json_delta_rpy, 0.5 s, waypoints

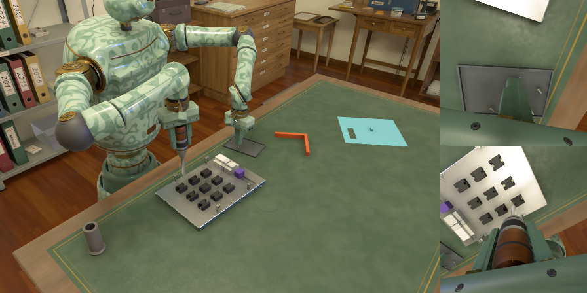R 433 -195 202, 1 0 -100, -57 -82 0, 38. L 489 115 35, -1 -1 -100, -97 26 0, 0. Base. Camera 930 -903 775, -38 73 -57, 89 45 -1

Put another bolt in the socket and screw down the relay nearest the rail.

{"right": {"position": {"x": -0.2, "y": 0.1, "z": 1.1}, "grip": 0.25}, "left": {"position": {"x": -1.8, "y": -2.8, "z": -13.3}, "rotation": {"roll": 0.0, "pitch": 0.1, "yaw": -0.2}}}
